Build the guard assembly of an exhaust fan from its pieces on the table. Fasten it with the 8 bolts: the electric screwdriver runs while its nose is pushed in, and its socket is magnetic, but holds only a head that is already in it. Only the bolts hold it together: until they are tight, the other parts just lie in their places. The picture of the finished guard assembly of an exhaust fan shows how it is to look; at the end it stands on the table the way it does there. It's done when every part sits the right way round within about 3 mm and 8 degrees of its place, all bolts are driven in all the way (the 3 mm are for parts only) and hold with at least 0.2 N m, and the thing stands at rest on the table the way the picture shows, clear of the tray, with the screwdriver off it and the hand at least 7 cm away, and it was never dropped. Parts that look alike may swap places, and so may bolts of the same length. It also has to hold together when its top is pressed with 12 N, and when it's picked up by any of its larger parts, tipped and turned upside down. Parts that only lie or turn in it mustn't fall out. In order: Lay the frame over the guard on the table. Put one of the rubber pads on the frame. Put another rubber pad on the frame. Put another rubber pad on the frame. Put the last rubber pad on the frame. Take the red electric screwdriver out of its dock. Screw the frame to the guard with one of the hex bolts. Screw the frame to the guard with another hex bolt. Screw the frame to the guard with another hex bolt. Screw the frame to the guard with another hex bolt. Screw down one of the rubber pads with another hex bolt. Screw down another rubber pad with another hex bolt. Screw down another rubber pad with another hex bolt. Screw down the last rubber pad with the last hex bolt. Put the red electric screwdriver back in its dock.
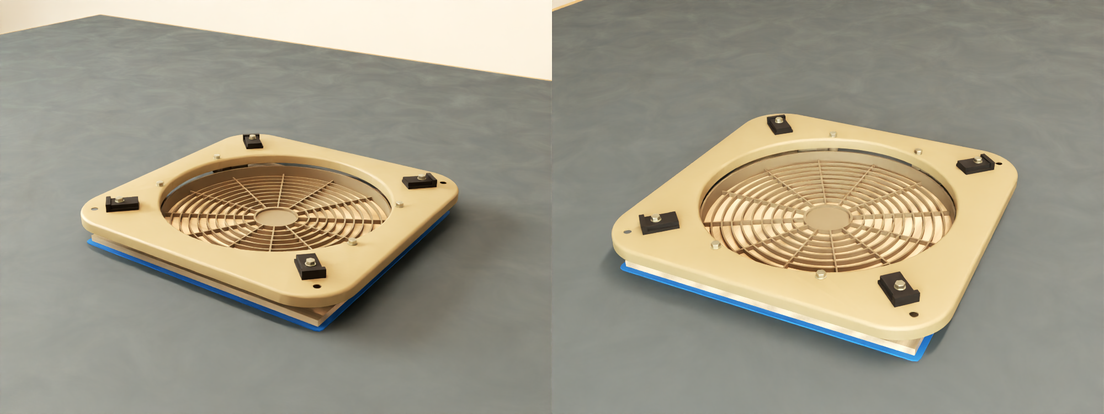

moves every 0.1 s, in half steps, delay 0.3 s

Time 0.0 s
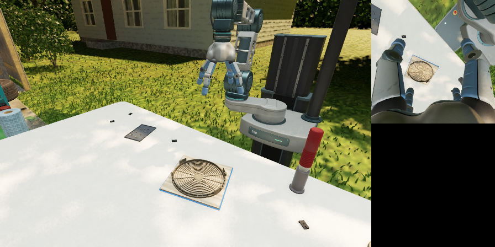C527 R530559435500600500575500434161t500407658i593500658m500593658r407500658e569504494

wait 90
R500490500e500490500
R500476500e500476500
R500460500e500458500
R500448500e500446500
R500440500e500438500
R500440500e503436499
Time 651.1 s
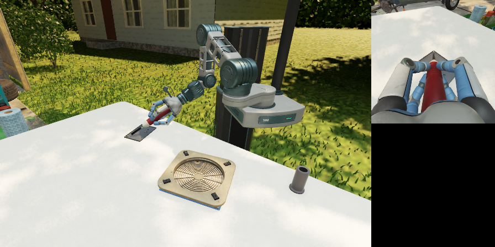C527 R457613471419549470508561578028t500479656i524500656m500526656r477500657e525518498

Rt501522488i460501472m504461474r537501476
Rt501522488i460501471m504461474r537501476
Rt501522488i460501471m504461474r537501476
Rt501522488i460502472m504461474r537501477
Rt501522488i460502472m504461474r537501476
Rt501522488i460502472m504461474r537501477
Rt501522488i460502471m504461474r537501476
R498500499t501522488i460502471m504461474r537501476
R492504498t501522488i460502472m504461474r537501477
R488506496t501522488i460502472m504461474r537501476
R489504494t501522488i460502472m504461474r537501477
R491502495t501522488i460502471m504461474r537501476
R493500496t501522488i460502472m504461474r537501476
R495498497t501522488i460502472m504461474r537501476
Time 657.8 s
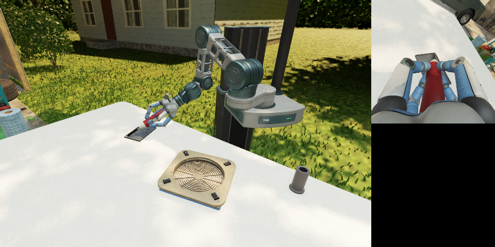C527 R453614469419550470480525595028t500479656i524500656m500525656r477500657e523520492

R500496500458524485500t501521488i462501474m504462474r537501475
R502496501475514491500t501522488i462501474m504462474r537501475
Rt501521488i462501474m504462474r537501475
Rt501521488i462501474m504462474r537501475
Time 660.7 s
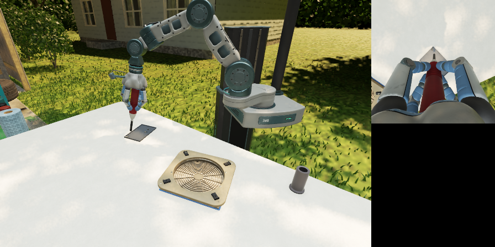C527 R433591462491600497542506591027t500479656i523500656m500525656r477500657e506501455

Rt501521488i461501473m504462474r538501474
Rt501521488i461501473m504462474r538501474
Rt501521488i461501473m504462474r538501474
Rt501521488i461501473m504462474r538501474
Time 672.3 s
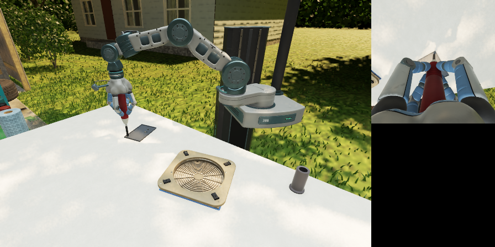C527 R425596458502600500515499599027t500479656i524500656m500525656r477500657e493512455

Rt501521488m503462475
Rt501521488m503462475
Rt501521488m503462474
Rt501521488m503462474
Rt501521488m503462475
Rt501521488m503462475
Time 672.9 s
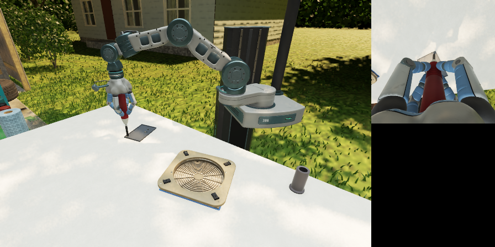C527 R425596458503600500512499599027t500479656i524500656m500525656r477500657e493513455

Rt501521488m503462475
Rt501521488m503462474
Rt501521488m503462474
Rt501521488m503462475
Rt501521488m503462475
Rt501521488m503462475
Rt501521488m503462474
R503498499499500502500t501521488m503462474
R513490500497502510500t501521488m503462475
R529482504497504519500t501521488m503462475
R551484511493508535500t501521488m503462475
R569496514489510546500t501521488m503462474
R578510519483512552500t501521488m503462474
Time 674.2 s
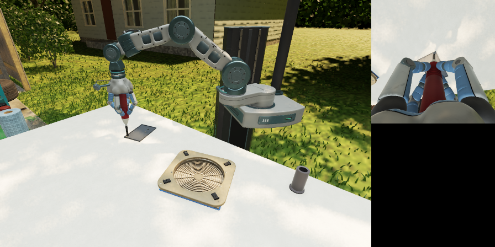C527 R426596459498600499513501599027t500479656i524500656m500525656r477500657e495510454

R578520523479512552500t501521488m503462474
R573530530475514548500t501521489m503462475e568480529
R566536528471512546500t501521489m503462475
R560544527468510544500t501521489m503462475
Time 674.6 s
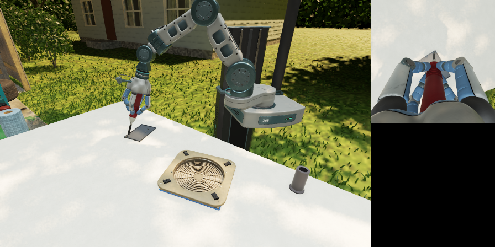C527 R441597462461592490518518597027t500479656i523500656m500525656r477500657e521493455

R552548530466510543500t501521489m503462475
R543546530469510538500t501521489m503462475
R534540525473508533500t501521489m503462475
R523530517480506525500t501521489m503462475
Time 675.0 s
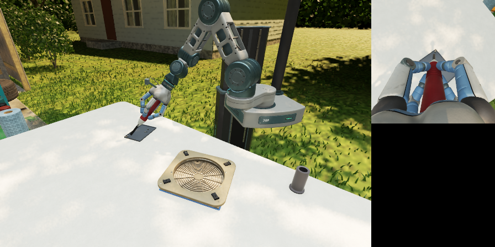C527 R451605467436574478516541590027t500479656i523500656m500525656r477500657e525495465

R514522512483504518500m503462474
R509512505490500510500m503462474
Rt501521489m503462475
R502498501t501521489m503462475
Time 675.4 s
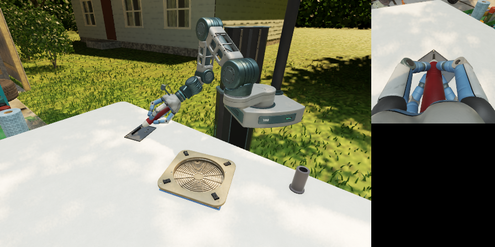C527 R457612471420552470509560579027t500479656i523500656m500525656r477500657e525515495

Rt501521489m503462475
Rt501521489m503462475r540500472
Rt501521489m503462475
Rt501521489m503462475
Rt501521489m503462475
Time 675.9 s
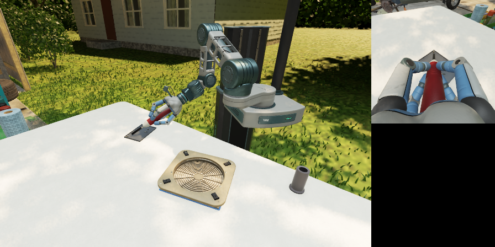C527 R458613471419550469508562578027t500479656i523500656m500525656r477500657e526517498

Rt501521489m503462475
Rt501521489m503462475
Rt501521489i463500476m503462475
Rt501521489m503462475
Rt501521489m503462475
Rt501521489m503462475
Rt501521489m503462475
Rt501521489m503462475
Rt501521489m503462475
Rt501521489m503462475
R500498500t501521489m503462475
R496500498t501521489m503462475
R494502494t501521489m503462475
R490502493t501521489m503462475
R490502493t501521489m503462475
R492502494t501521489m503462475
R494502494t501521489m503462475
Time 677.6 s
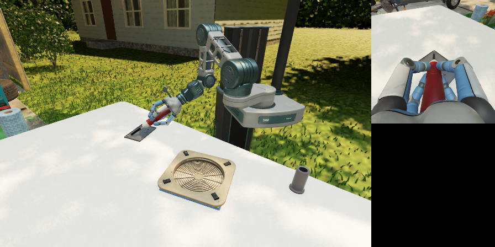C527 R456613470419550469508562578027t500479656i523500656m500525656r477500657e524518497

R493500496t501521489m503462475
R495500497t501521489m503462475
R495500497t501521489m503462475
R495500497t501521489m503462475
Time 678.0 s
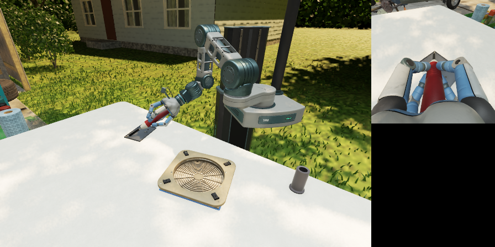C527 R455614469419550469508562578027t500480656i523500656m500525656r477500657e523519496

Rt501521489m503462475
Rt501521489m503462475
Rt501521489m503462475
Rt501521489m503462475
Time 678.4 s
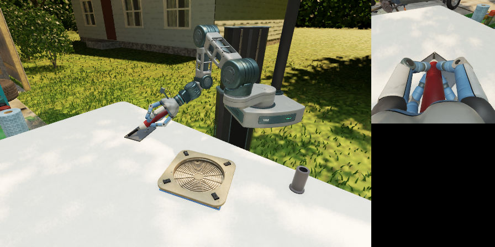C527 R454614469419550469508562578027t500480656i523500656m500525656r477500657e521519496

Rt501521489m503462475
Rt501521489m503462475
Rt501521489m503462475
Rt501521489m503462475
Rt501521489m503462475
Rt501521489m503462475
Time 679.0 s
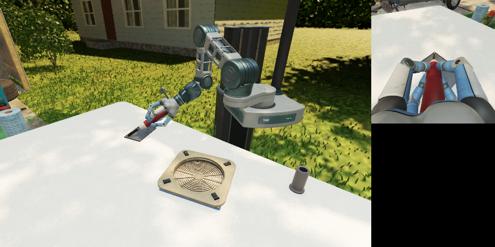C527 R454614469419550469508562578027t500480656i523500656m500525656r477500657e521519496

Rt501521489m503462475
Rt501521489m503462474r540500471
Rt501521489m503462475
Rt501521489m503462475
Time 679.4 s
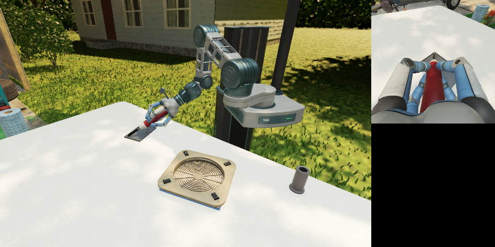C527 R454614469419550469508562578027t500480656i523500656m500525656r477500657e521519496

R497500501t501521489m503462475
R498498504t501521489m503462474
R498498504t501521489m503462474
Rt501521489m503462474
Rt501521489m503462475
R500500500t501521489m503462475
R500500500520490506500t501521489m503462475
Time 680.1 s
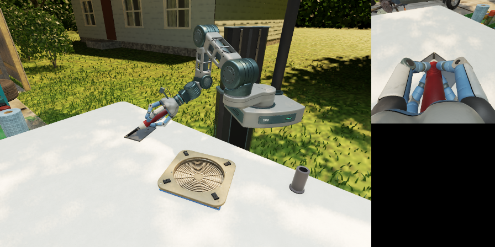C527 R453614469419550469508562578027t500480656i523500656m500525656r477500657e521519496

R500500500556470518500t501521489m503462474
R501500498583454528500t501521489m503462474
R502500501591448533500t501521489m503462474
R502502501591446533500t501521489m503462475
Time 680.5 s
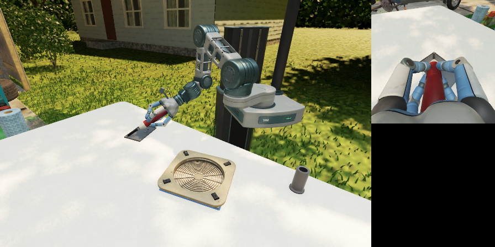C527 R453614469419550469501554584027t500480656i523500656m500525656r477500657e522519494

R500502500594446532500t501521489m503462475
R500502500594448532500t501521489m503462475
R499500502594448532500t501521489m503462475
R499500502592448531500t501521489m503462475
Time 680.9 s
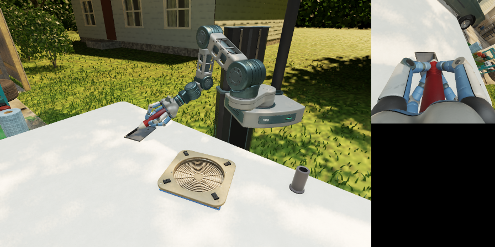C527 R453615469418550471461489591027t500479656i523500656m500525656r477500657e526520487

R499500502591448533500t501521489m503462475
R499500502591448533500t501521489m503462475
R498500504594448532500t501521489m503463475
R499498502554472517500m503463475
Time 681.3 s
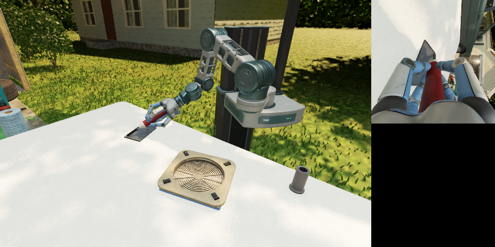C527 R453615470417548472444429544027t500479656i523500656m500525656r477500657e531523482

R500498500483512493500t501521488m503463475
R498500499428542473500t501521488m503463475
R499498497409552467500t501521488m503463475
R499496497407554466500t501521489m503463476
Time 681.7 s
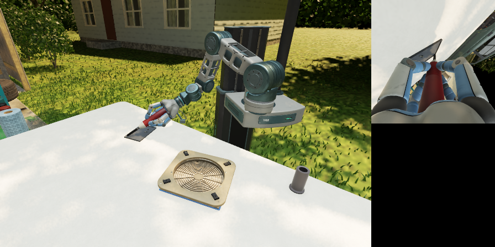C527 R453615470416547472453412492027t500479656i523500656m500525656r477500657e533524480

R497496496407554466500t501521489m503463476
R496496498417548469500t501521489m503463476
R498496499435538477500t501521489m503463476
R498496499449530482500t501521489m503463476
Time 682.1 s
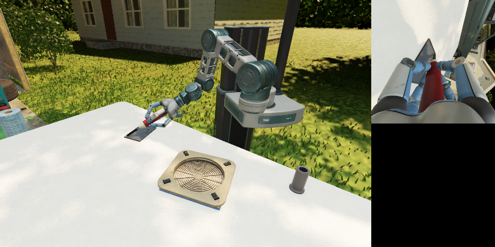C527 R453615470417549472444435552027t500479656i523500656m500525656r477500657e530522483

R499496497454526485500t501521489m503463475
R498498499455526483500t501521489m503463475
R498498499455526483500t501521489m503463475
R498498499455526483500t501521489i464500477m503463475
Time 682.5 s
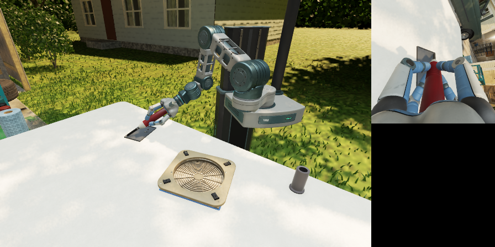C527 R453614469418550472458481589027t500479656i523500656m500525656r477500657e526519487

R498496499455526483500t501521489m503463475
R498496499455526483500t501521489m503463475
R497496501456528485500t501521489m503463475
R498498499454528485500t501521489m503463475
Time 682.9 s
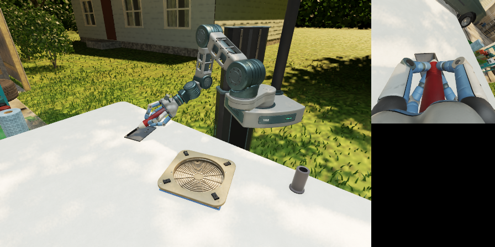C527 R453614469419551470478520595027t500479656i523500656m500525656r477500657e523518490

R498498499455526483500t501521489m503463475
R497498501465520486500t501521489m503463475
R497498501483510493500t501521489m503463476
Rt501521489m503462475
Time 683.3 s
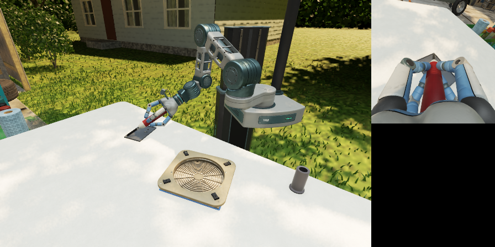C527 R453613469419550469500552585027t500479656i523500656m500525656r477500657e521518494

Rt501521489m503462475
Rt501521489m503463475
Rt501521489m503463475
Rt501521489m503463475
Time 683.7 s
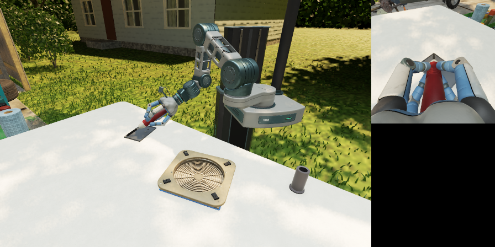C527 R452613469419550469508562578027t500479656i523500656m500525656r477500657e521517494

Rt501521489m503463476
Rt501521489m503463476
Rt501521489m503463476
Rm503463475
Rm503463475
Rm503463475
Rt501521489m503463476
Rt501521489m503463476
R504494500t501521489m503463476
R513486500504500497500m503463475
R509470496509500482500m503463475e516432436
R492452489516500466500m503463475e513388369
R471438482525500452500m503463475
R455436478531502442500t501521489m503463476e521408328
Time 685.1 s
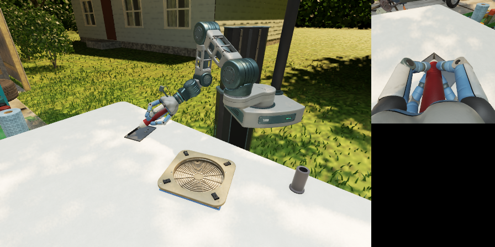C527 R454612469420553470510561579027t500479656i523500656m500525656r477500657e522516494

R438430476532504435500t501521489m503463476
R428432473530506435500m503463475
R423438475527504437500m503463475r541499470
R424456482520502441500m503463475
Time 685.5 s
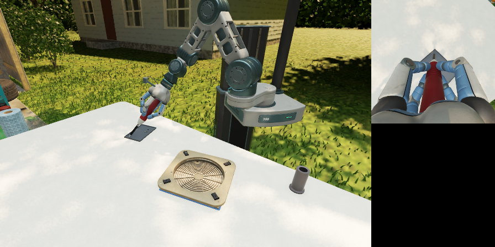C527 R447600465450585483530535589027t500479656i523500656m500525656r477500657e525493459

R432470484513502450500m503463475
R446484487510502460500m503463475
R466492491505500473500m503463475
R485496494502500488500m503463475
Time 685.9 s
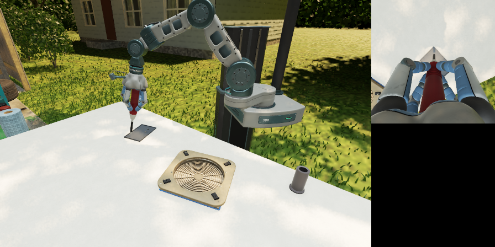C527 R433591461490599498541506591027t500479656i523500656m500525656r477500657e507501453

Rm503463475
Rm503463475
Rm503463475
Rm503463475r541499470
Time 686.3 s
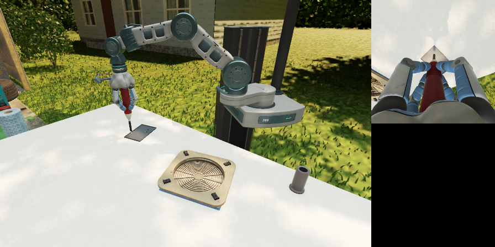C527 R429590460503600500542499591027t500479656i523500656m500525656r477500657e497508454

Rm503463475r541499470
Rm503463475r541499470
Rm503463475r541499470
Rm503463475r541499470
Rm503463475r541499470
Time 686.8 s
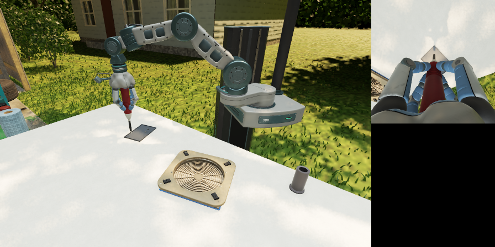C527 R429590460502600500542499591027t500479656i523500656m500525656r477500657e497508454

Rm503463475r541499470
Rm503463475r541499470
Rm503463475r541499470
Rm503463475r541499470
Ri464499477m503463475r541499470
Ri464499477m503463475r541499470
Ri464499477m503463475r541499470
R505492491i464499477m503463475r541499470
R515482476i464499477m503463475r541499470
R527472453500496500500i464499477m503463475r541499470
R536462436500490500500i464499477m503463475r541499470
R546460422500474500500i464499477m503463475r541499470
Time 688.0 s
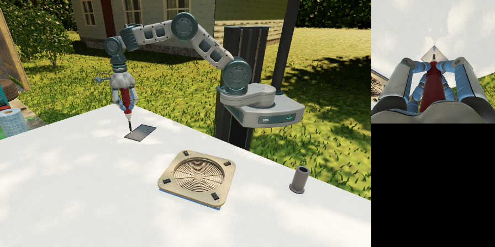C527 R429590459502600500542499591027t500479656i523500656m500525656r477500657e499507453

R555470418500454500500i464499477m503463475r541499470
R558484416500436500500i464499477m503463475r541499470
R553494417500424500500i464499477m503463475r541499470
R549498417498418499500i464499477m503463475r541499470
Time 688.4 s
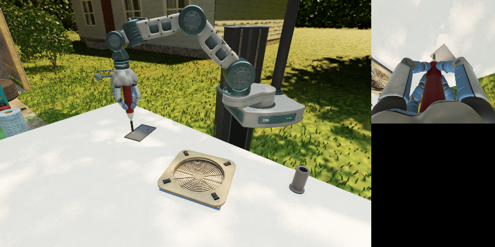C527 R438583445502600500529499596027t500479656i523500656m500525656r477500657e508500444

R548498422498416499500i464499477m503463475r541499470
R550496423500416500500i464499477m503463476r541499470
R552496423500416500500i464499477m503463476r541499470
R553498422501416498500i464499477m503463476r541499470
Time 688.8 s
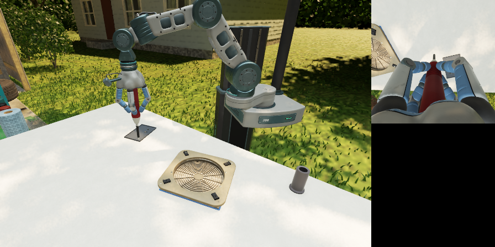C527 R448582428501600500475500597027t500479656i523500656m500525656r477500657e517495436

R552500423501418498500m503463476r541499470
R548500422500418500500m503463476r541499470
R548500419498418499500m503463476r541499470
R549500417499416497500m503463476r541499470
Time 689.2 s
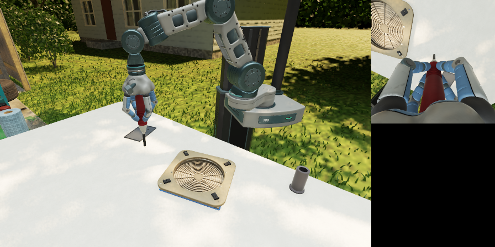C527 R458582414501600501429500571027t500479656i523500656m500525656r477500657e523493431

R549498417501416498500m503463476r541499470
R550496418500420500500m503463476r541499470
R549496424500426500500m503463476r541499470
R540502437500438500500i464499478m503463476r541499470
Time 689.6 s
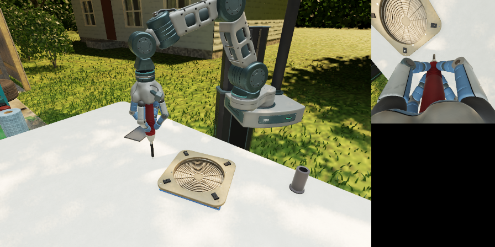C527 R469583395501600501401500510027t500479656i523500656m500525656r477500657e530492423

R527512458500458500500i464499478m503463476r541499470
R515514476500476500500i464499477m503463476r541499470
Ri464499477m503463476r541499470
R501500498i464499477m503463476r541499470
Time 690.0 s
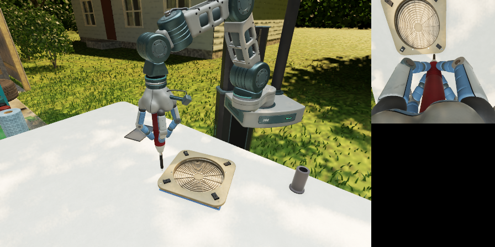C527 R478583382500600502406500465027t500479656i523500656m500525656r477500657e533492419

R500498500500500500500i464499477m503463476r541499470
Ri464499477m503463476r541499470
Ri464499477m503463476r541499470
Ri464499477m503463476r541499470
Ri464499477m503463476r541499470
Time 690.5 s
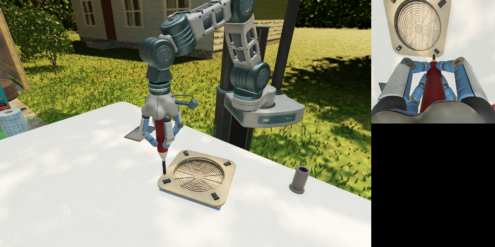C527 R480585378500600502411501455027t500479656i523500656m500525656r477500657e533492417

Ri464499477m503463476r541499470
Ri464499477m503463476r541499470
Ri464499477m503463476r541499470
Rt501521488i464499476m503463476r541499470
Ri464499476m503463476r541499470
Ri464499476m503463476r541499470
Ri464499477m502463476r541499470
Ri464499477m502463476r541499470
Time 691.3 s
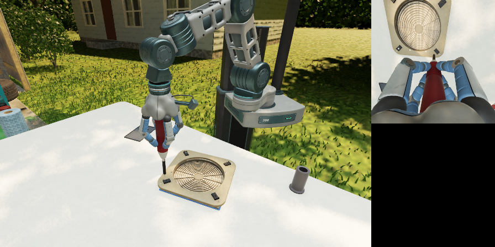C527 R480585378500600502411501455027t500479656i523500656m500525656r477500657e533492417

Ri464499477m502463476r541499470
Ri464499476m502463476r541499470
Ri464499476m502463476r541499470
R505498496i464499476m502463476r541499470
R508500489i464499476m502463476r541499470
R509500482i464499476m502463476r541499470
R508500481i464499476m502463476r541499470
R504500488i464499476m502463476r541499470
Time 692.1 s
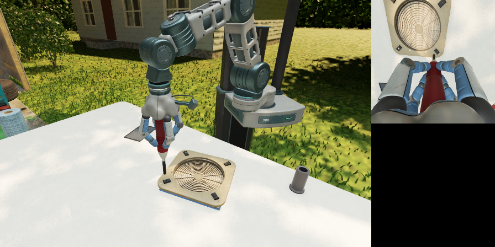C527 R480585378500600502411501455027t500479656i523500656m500525656r477500657e533492417

Ri464499476m502463476r541499470
R500496500i464499476m502463476r541499470
Ri464499476m502463476r541499470
Ri464499476m502463476r541499470
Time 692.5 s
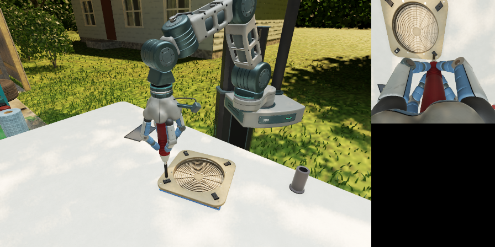C527 R481586375500600502411501455027t500479656i523500656m500525656r477500657e534493415

Ri464499476m502463476r541499470
Ri464499476m502463476r541499470
Ri464499476m502463476r541499470
Ri464499476m502463476r541499470
Ri464499476m502463476r541499470
Ri464499476m502463476r541499470
Ri464499476m502463476r541499470
Ri464499476m502463476r541498470
Ri464499476m502463476r541498470
Ri464499476m502463476r541498470
Ri464499476m502463476r541498470
Ri464499476m502463476r541498470
R501496498i464499476m502463476r541498470
R501498498i464499476m502463476r541498470
R499500497i464498476m502463476r541498470
R500502500i464498476m502463477r541498470
R500502500i464498476m502463477r541498470
R502502501i464498476m502463477r541498470
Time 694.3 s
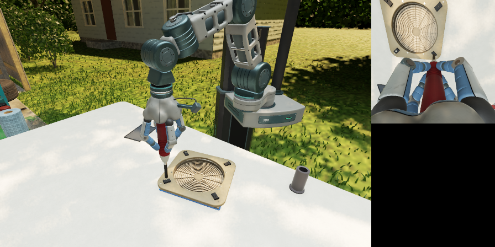C527 R481586374500600502411501455027t500479656i523500656m500525656r477500657e533493415

R501502498i464498476m502463476r541498470
R501502498i464498476m502463476r541498470
Ri464498476m502463476r541498470
Ri464498476m502463476r541498470
